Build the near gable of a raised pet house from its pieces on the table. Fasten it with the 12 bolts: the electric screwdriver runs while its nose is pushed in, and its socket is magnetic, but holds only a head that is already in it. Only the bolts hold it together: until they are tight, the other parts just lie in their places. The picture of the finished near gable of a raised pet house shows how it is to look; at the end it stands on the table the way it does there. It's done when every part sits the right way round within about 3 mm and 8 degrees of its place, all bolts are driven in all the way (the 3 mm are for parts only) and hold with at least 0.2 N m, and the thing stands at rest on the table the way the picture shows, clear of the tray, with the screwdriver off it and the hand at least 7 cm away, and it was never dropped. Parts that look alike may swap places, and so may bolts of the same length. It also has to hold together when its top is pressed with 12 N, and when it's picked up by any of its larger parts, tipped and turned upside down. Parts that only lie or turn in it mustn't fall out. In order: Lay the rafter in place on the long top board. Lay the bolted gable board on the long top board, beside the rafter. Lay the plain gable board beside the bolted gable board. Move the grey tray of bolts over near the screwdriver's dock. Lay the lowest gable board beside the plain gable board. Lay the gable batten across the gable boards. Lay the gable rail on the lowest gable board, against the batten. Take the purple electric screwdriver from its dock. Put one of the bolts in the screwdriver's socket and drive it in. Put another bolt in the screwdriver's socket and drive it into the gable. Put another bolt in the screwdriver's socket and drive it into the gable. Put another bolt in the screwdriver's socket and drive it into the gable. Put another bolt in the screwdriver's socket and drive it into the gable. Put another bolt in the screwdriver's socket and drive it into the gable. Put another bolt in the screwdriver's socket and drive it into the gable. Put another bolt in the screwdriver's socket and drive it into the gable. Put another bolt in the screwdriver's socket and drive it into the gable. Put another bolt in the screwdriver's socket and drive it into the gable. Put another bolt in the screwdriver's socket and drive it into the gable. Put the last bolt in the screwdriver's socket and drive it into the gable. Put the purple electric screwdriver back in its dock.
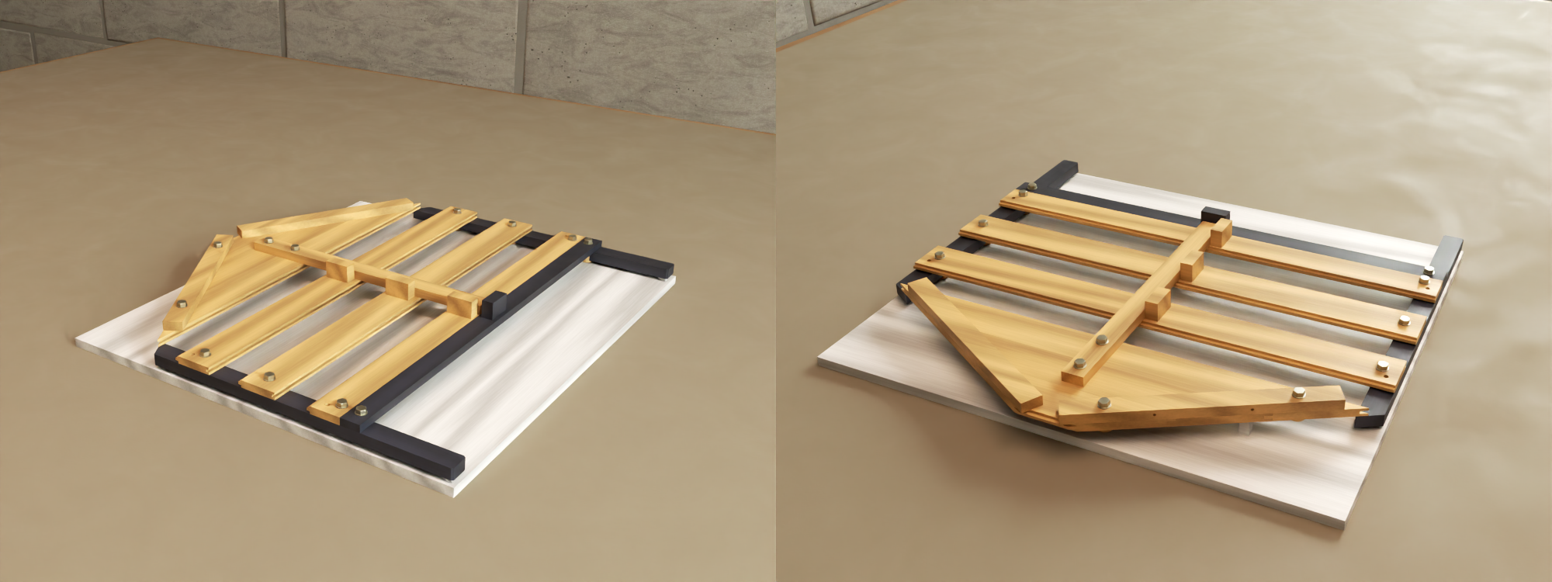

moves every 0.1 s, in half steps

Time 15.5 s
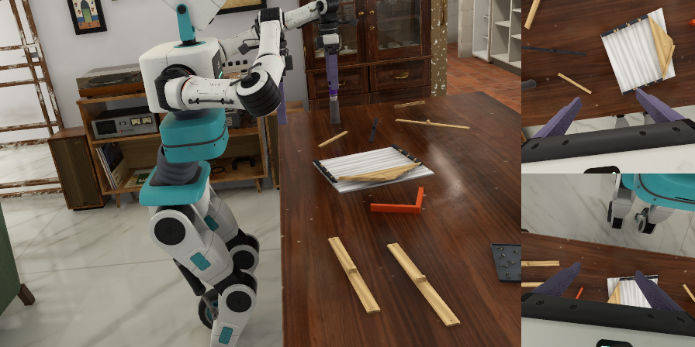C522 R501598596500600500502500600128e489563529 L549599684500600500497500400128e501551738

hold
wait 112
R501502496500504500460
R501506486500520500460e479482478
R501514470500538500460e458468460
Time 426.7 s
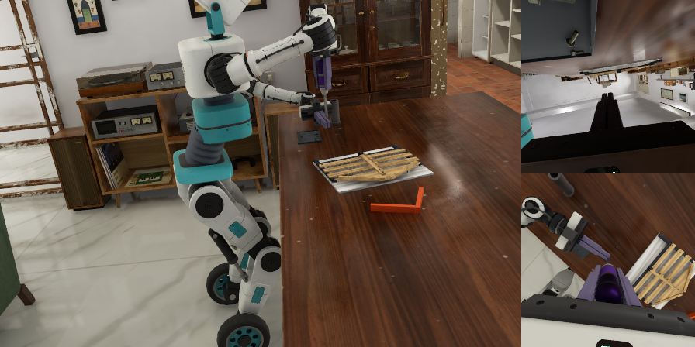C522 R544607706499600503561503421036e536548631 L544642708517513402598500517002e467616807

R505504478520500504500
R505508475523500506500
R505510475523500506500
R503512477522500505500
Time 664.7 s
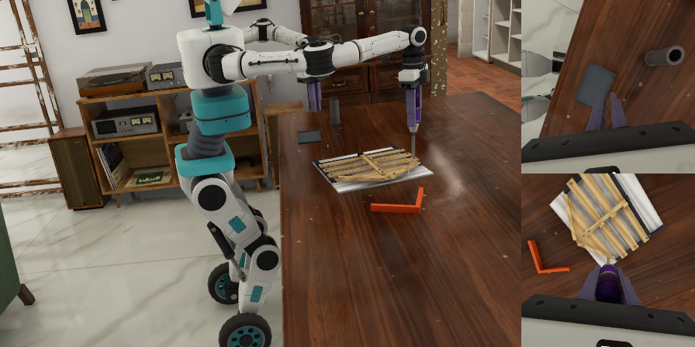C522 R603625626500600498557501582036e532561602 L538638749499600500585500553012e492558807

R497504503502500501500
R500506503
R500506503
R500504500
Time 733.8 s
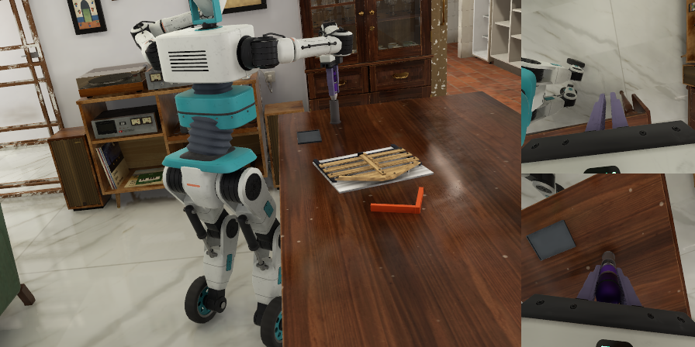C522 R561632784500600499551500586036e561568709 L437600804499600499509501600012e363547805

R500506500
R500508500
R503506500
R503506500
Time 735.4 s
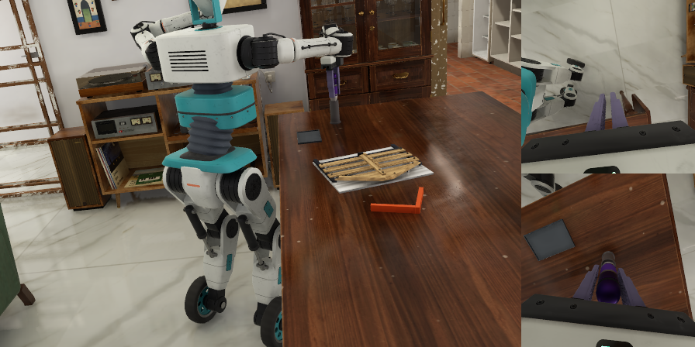C522 R561634784500600500551500586055e561568708 L437600804499600499509501600012e363547805

hold
R499502502
hold
R500496500
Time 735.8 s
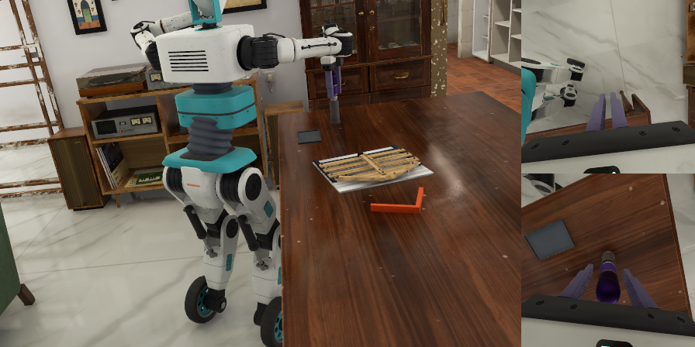C522 R561634784500600499551500586071e561568708 L437600804499600499509501600012e363547805

R500480500
R500458500
R500440500
R500428500
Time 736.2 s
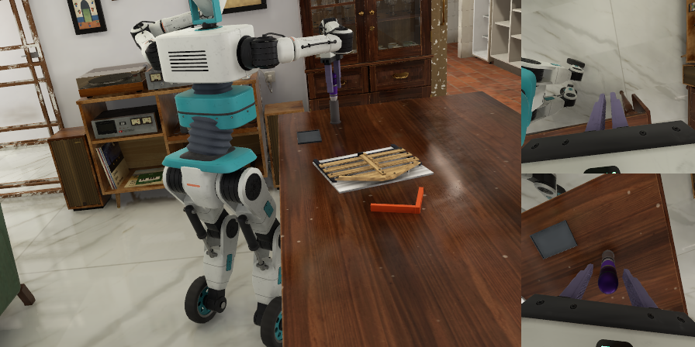C522 R561626784500600500551500586071e561565709 L437600804499600499509501600012e363547805

R499422502
R500422500
R501426498498500499500
R501432498
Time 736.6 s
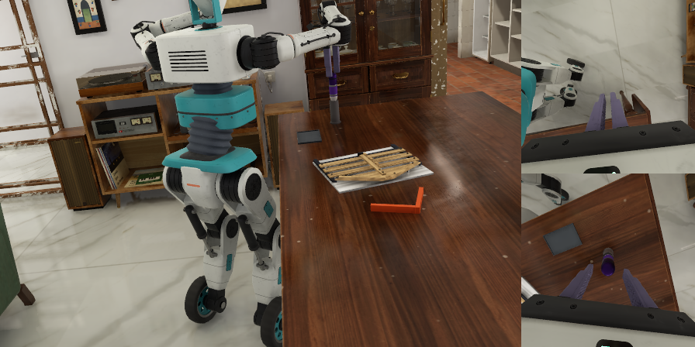C522 R561609784501600499551500586071e560557710 L437600804499600499509501600012e363547805

R501446498
R501462498
R500480500
hold
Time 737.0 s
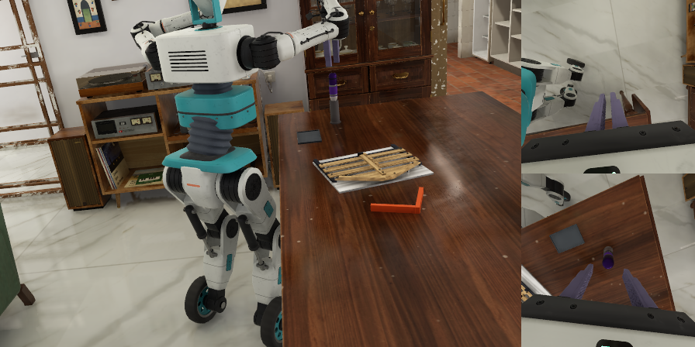C522 R562600784501600499551500586071e559552711 L437600804499600499509501600012e363547805

hold
hold
hold
hold
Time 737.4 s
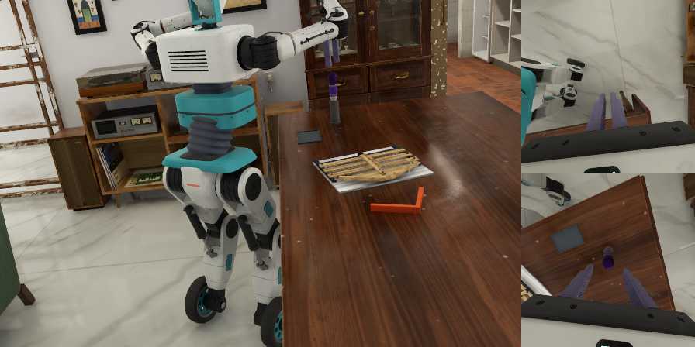C522 R562600784501600499551500586071e559552711 L437600804499600499509501600012e363547805

hold
hold
hold
hold
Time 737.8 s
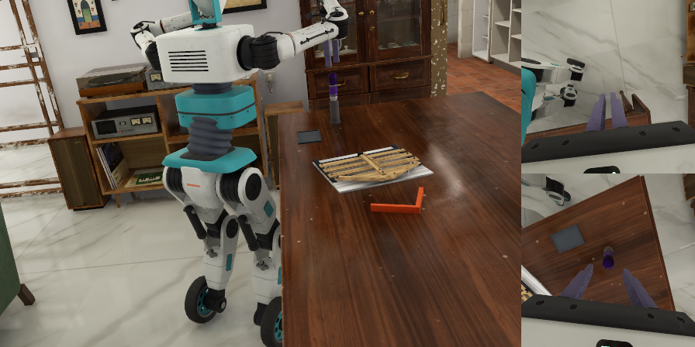C522 R562600784501600499551500586071e559552711 L437600804499600499509501600012e363547805

done
